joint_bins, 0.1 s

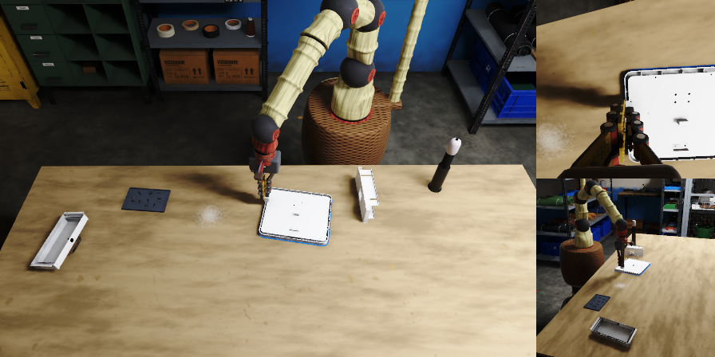R joints 37 1 54 69 0 55 153, 495 -344 826, 0 0 -100, 18 98 0, 1. Torso joints 61. Base. Camera 1380 -332 1893, -66 0 -75, 0 100 0

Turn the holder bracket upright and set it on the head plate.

128 128 128 128 128 128 128 0 128 128 128 128
